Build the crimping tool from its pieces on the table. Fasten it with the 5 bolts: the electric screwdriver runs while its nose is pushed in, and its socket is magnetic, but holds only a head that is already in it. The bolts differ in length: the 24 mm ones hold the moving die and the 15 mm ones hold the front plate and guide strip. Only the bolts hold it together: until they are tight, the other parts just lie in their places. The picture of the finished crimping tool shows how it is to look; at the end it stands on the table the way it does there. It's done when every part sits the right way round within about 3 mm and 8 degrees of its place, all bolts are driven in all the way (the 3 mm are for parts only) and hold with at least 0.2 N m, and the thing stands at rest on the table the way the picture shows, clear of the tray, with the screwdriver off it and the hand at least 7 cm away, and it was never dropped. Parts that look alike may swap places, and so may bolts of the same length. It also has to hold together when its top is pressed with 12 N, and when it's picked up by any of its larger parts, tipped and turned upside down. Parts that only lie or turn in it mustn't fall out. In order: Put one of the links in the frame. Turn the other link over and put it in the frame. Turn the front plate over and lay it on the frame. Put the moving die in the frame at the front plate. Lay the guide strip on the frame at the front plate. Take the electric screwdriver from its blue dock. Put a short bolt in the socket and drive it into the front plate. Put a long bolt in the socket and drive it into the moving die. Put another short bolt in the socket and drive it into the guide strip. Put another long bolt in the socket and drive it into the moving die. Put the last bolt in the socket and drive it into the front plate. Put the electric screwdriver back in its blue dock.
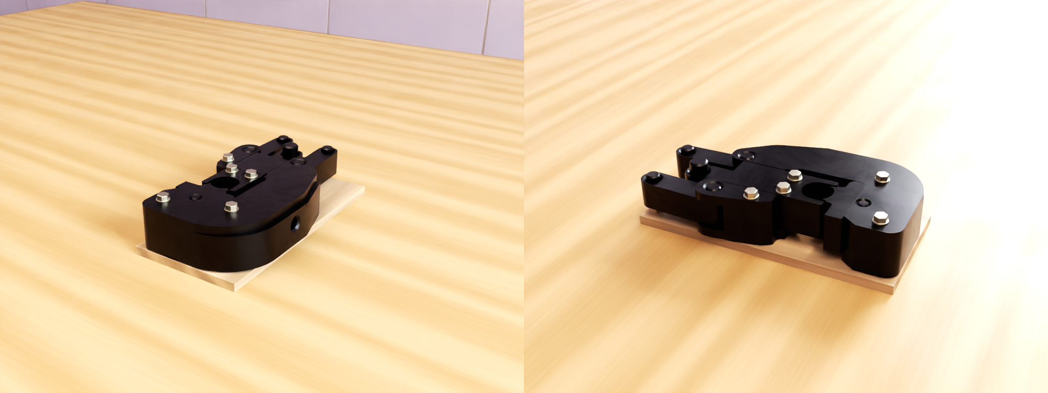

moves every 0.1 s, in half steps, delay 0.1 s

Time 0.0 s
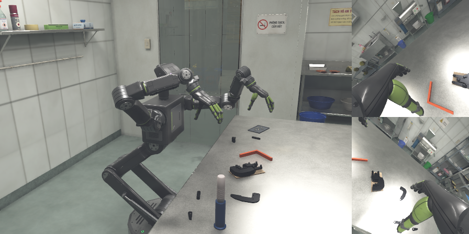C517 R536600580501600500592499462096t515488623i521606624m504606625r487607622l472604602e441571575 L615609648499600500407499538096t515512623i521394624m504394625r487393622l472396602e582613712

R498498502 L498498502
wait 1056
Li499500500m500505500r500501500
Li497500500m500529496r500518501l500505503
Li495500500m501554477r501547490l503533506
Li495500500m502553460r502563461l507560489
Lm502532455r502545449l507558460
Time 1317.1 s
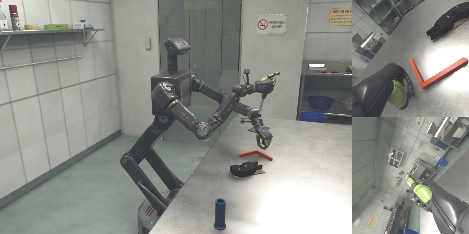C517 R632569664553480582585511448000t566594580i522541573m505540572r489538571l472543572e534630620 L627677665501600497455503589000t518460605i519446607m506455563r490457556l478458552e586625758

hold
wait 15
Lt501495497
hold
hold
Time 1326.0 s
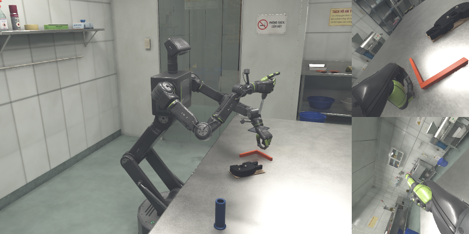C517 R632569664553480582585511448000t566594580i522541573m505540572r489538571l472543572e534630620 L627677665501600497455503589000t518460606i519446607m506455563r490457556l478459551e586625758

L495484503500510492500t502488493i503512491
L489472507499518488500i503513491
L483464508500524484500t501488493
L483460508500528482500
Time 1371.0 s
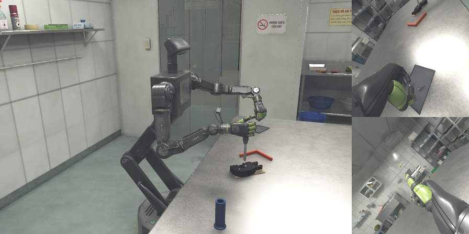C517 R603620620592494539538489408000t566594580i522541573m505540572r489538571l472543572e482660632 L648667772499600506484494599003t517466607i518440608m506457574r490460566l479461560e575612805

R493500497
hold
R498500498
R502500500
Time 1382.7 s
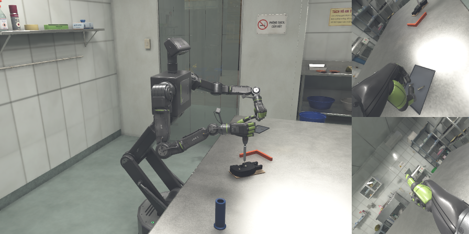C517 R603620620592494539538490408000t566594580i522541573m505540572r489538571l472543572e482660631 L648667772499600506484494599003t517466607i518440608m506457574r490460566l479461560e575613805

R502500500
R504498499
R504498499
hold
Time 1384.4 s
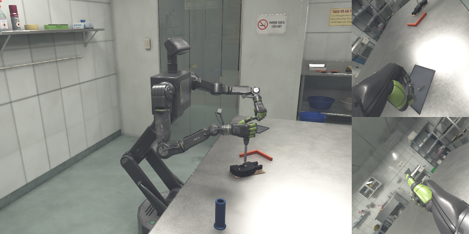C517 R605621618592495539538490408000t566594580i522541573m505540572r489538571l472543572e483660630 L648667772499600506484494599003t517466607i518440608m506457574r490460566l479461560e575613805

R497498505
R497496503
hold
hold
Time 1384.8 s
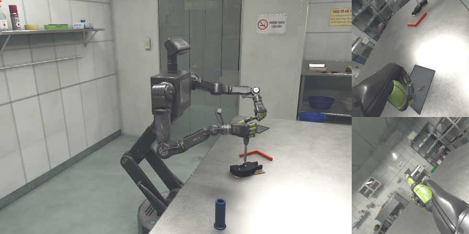C517 R605621619592495538538490408000t566594580i522541573m505540572r489538571l472543572e483660631 L648667772499600506484494599003t517466607i518440608m506457574r490460566l479461560e575613805

hold
hold
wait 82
R498500498
hold
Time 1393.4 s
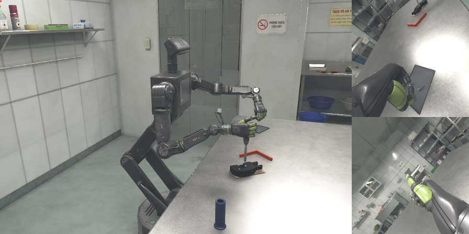C517 R605621619592495539538490408000t566594580i522541573m505540572r489538571l472543572e483660631 L648667772499600506484494599003t517466607i518440608m506457574r490460566l479461560e575613805

R496500499
R496500501
R496502501
R498502498
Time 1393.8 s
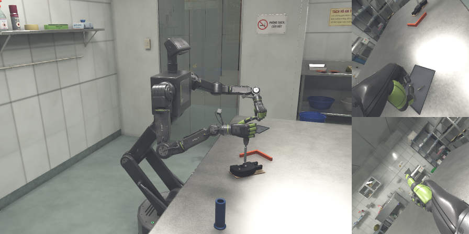C517 R604621619592495539538490408000t566594580i522541573m505540572r489538571l472543572e483660631 L648667772499600506484494599003t517466607i518440608m506457574r490460566l479461560e575613805

R498502498
hold
R498500498
hold
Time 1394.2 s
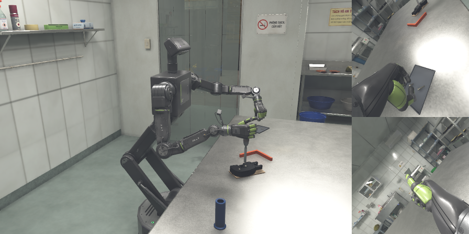C517 R604622619592495539538490408000t566594580i522541573m505540572r489538571l472543572e482660631 L648667772499600506484494599003t517466607i518440608m506457574r490460566l479461560e575613805

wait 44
Ri500501499m500501499r500501499
hold
Ri500501498m500501498r500501498
R496500499r500501498
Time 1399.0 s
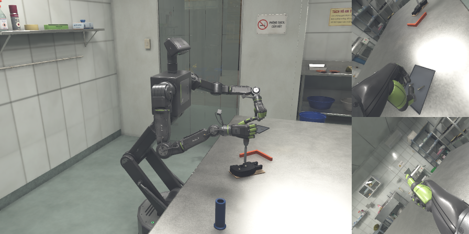C517 R605622619592495539538490408000t566594580i522541573m505541573r489538572l472543572e482660631 L648667772499600506484494599003t517466607i518440608m506457574r490460566l479461560e575613805

Ri500500495m500501493r499501494l500499498
R498502498
R498504498500500498500
R498506498i501501495r500501495
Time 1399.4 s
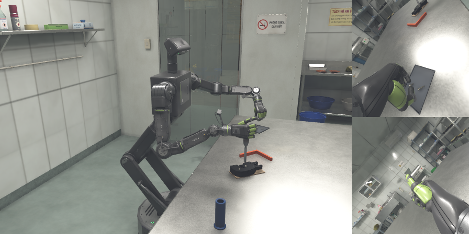C517 R604622620592495539538490408000t566594580i522541572m505540572r488538571l472542572e482660631 L648667773499600506484494599003t517466607i518440608m506457574r490460566l479461560e575613805

R497506497
R499506496
R499508496502500500500
R498508498
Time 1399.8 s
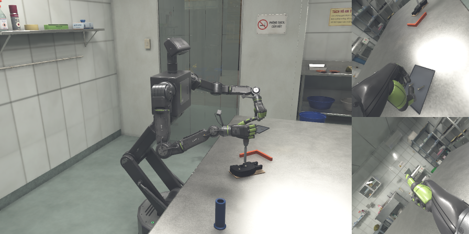C517 R604623619592495539538489408000t566594580i522541572m505540572r489538570l472542572e482660632 L648667773499600506484494599003t517466607i518440608m506457574r490460566l479461560e575613805

R498508498
R498510498
R500510498
R498510498502500498500
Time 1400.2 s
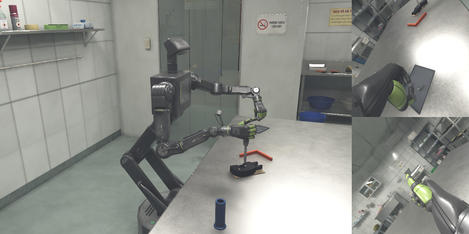C517 R604623620592495539538490408000t566594580i522541572m505540572r489538570l472542572e482661632 L648667773499600506484494599003t517466607i518440608m506457574r490460566l479461560e575613805

R497510497
R497512497
hold
R499514496
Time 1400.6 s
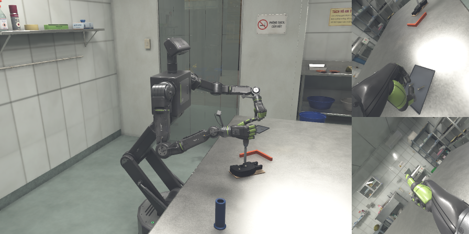C517 R604623620592495539538489408000t566594580i522541572m505540572r489538570l472542572e482661632 L648667773499600505484494599003t517466607i518440608m506457574r490460566l479461560e575613805

R499516496
hold
R500516498
R500518498
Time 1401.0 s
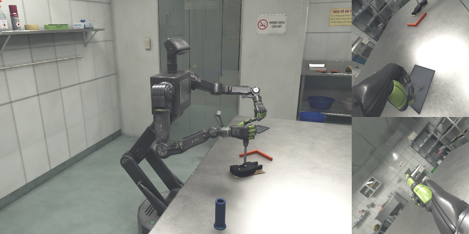C517 R604624620592495539538489408000t566594580i522541572m505540572r489538570l472542572e482661632 L647667773499600505484494599003t517466607i518440608m506457574r490460566l479461560e575613805

hold
hold
hold
hold
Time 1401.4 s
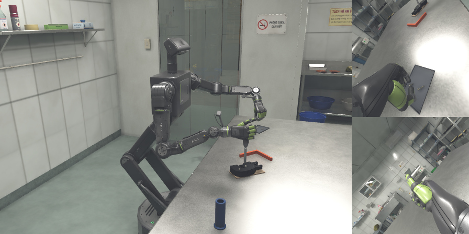C517 R604624620592495539538489408000t566594580i522541572m505540572r489538570l472542572e482661632 L647667773499600505484494599003t517466607i518440608m506457574r490460566l479461560e575613805

hold
hold
hold
hold
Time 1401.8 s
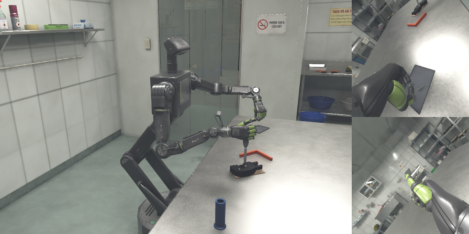C517 R604624620592495539538489408000t566594580i522541572m505540572r489538570l472542572e482661632 L647667773499600505484494599003t517466607i518440608m506457574r490460566l479461560e575613805

hold
R499514496
hold
hold
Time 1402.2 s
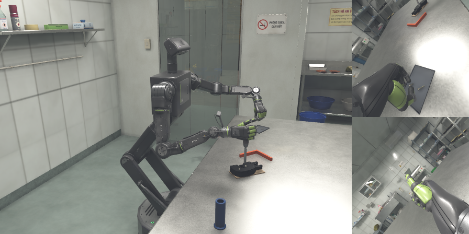C517 R604624620592495539538489408000t566594580i522541572m505540572r489538570l472542572e482661632 L648667773499600505484494599003t517466607i518440608m506457574r490460566l479461560e575613805

hold
hold
hold
hold
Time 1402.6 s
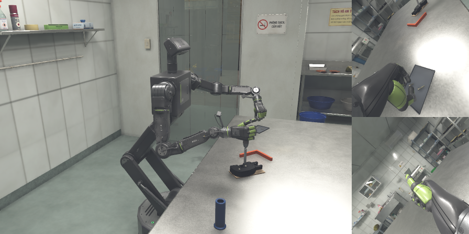C517 R604625620592495539538489408000t566594580i522541572m505540572r489538570l472542572e482661633 L648667773499600505484494599003t517466607i518440608m506457574r490460566l479461560e575613805

Ri500501495l500500498
Rr500501495
hold
hold
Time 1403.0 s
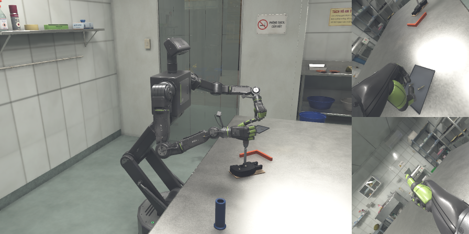C517 R604625620592495539538489408000t566594580i522540572m505540572r489537570l472542572e482661632 L648667773499600505484494599003t517466607i518440608m506457574r490460566l479461560e575613805

hold
hold
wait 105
R499510496
R500496498502500500500i500501496m500501495
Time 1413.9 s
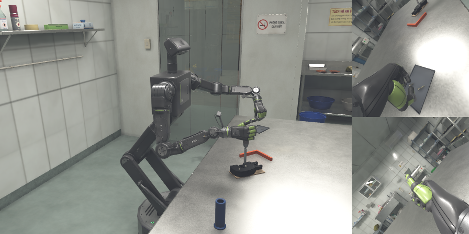C517 R604625620592495539538489408000t566594580i522540572m505540572r489537570l472542572e482661633 L648667773499600505484494599003t517466607i518440608m506457574r490460566l479461560e575613805

R500478500500498502500
R503458503502496500500r500501496
R505434511503494497500
R516428533504488501500m500501496l500500499
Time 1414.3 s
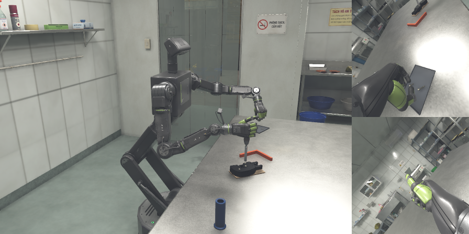C517 R605619620591495540540491409000t566594580i522540572m505539572r489537570l472542571e483660630 L648667772499600506484494599003t517466607i518440608m506457574r490460566l479461560e575613805

R530426553506480501500i500501497e560474456
R538426561511474502500
R536428562511474502500
R536430560511474502500
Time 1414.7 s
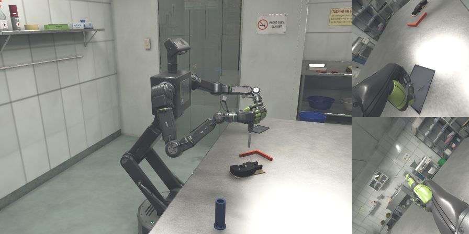C517 R613602634583492555555497416000t566594580i522540572m505539572r489537570l472542572e499654621 L648667772499600506484494599003t517466607i518440608m506457574r490460566l479461560e575613805

R536432560511474502500 L498500498
R536430560509474502500e573454478 L498512500500496500500
R536428560509474502500 L498528500500494500500
R538428559511474502500 L498542500500494500500
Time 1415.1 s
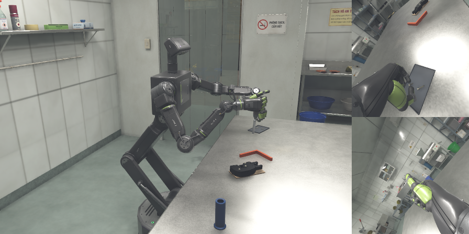C517 R621587648571488569570504429000t566594580i522540572m505539572r489537570l472542572e515644618 L648671773498600506482494598003t517466607i518440608m506457574r490460566l479461560e574614805

R538430559511474502500 L496550501500494498500
R537434555509476502500e567444497 L494544499
R532438550509478502500 L494534499500498500500
R523450538506484501500 L496524499
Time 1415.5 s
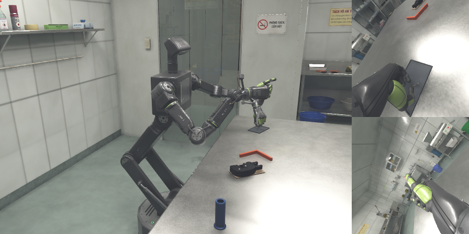C517 R629573661558483580582510443000t566594580i522540572m505539572r489537570l472542572e529633618 L648681773498600505479495598003t517466607i518440608m506457574r490460566l479461560e574618803

R514464526504490501500 L498516498
R507482511502494502500 L498508498
R500492502
hold
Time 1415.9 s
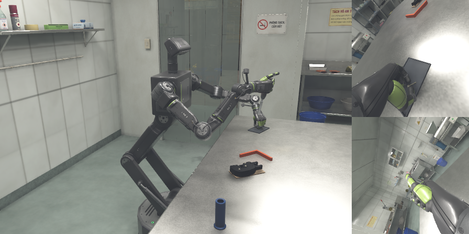C517 R631569665553481582585512448000t566594580i522540572m505539572r489537570l472542572e533630619 L648683773498600505479495598003t517466607i518440607m506457574r490460566l479461560e574619802

hold
Li500499501
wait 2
L498500500
L498502498
hold
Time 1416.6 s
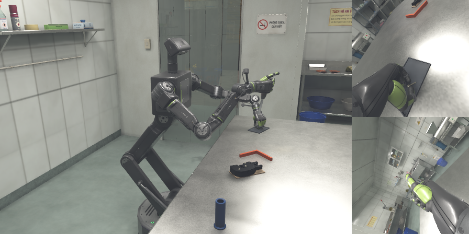C517 R631569665554481582584512448000t566594580i522540572m505539572r489537570l472542572e533630619 L648683773498600505478495598003t517466607i518440608m506457574r490460566l479461560e574619802

Li499499501
L496502501
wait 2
Li499498502
hold
Le498510492
hold
Lt500499499i500501500
